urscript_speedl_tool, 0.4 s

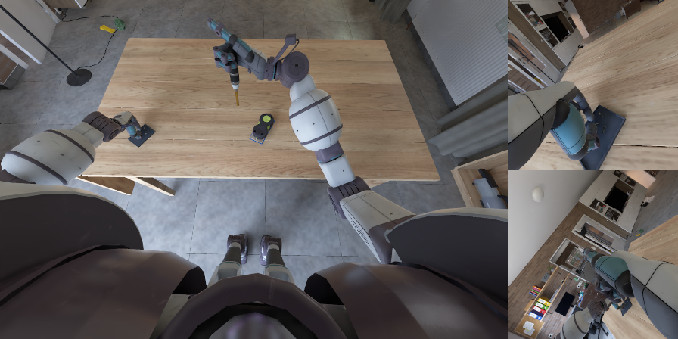R -128 344 455, -85 -6 -52, -53 2 85, 0, tips 86 116 98, 32 48 81, 7 45 74. L -581 734 489, -1 100 4, 41 4 -91, 0, tips 24 -44 133, 27 -73 136, 9 -55 93. Base. Camera 1504, 0 93 36, 100 0 0

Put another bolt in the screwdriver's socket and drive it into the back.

speedl(in_tool([0.000, 0.000, 0.000, 0.00, 0.00, 0.00]), a=5) # right
rq_move(255) # right
set_thumb([0.000, 0.000, 0.000]) # right
set_index([0.000, 0.000, 0.000]) # right
set_middle([0.000, 0.000, 0.000]) # right
speedl(in_tool([0.007, 0.000, 0.012, 0.00, 0.00, 0.02]), a=5) # left
rq_move(255) # left
set_thumb([0.000, 0.000, 0.000]) # left
set_index([0.000, 0.000, 0.000]) # left
set_middle([0.000, 0.000, 0.000]) # left
set_base([0.000, 0.000, 0.000])
